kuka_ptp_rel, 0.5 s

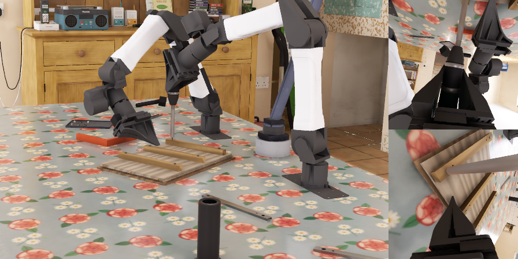R joints 13 28 104 58 46 -7, 314 -122 29, -28 65 -71, -16 70 70, 0. L joints 64 6 102 16 86 -3, 260 -135 181, 30 -78 -54, 93 36 0, 34. Camera 938 1542 473, -40 -89 -22, -92 40 2

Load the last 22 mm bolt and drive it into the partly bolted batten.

R: PTP_REL {A1 0.00, A2 0.00, A3 0.02, A4 -0.03, A5 0.00, A6 0.05}
L: PTP_REL {A1 -0.05, A2 0.49, A3 0.30, A4 -0.60, A5 -0.17, A6 -0.03}
L: GRIP(24.4)
